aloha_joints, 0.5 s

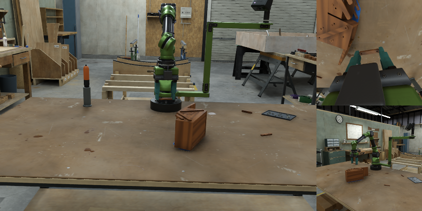R joints 3 16 2 103 -21 72 -32, 398 -12 162, 0 0 -100, 20 -98 0, 56. Camera 1688 -30 473, -97 -1 -26, -1 100 3
[0.060, 0.283, 0.038, 1.795, -0.361, 1.249, -0.562, 0.60]

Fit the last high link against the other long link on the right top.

[-0.100, 0.375, 0.114, 1.693, -0.396, 1.252, -0.421, 0.49]
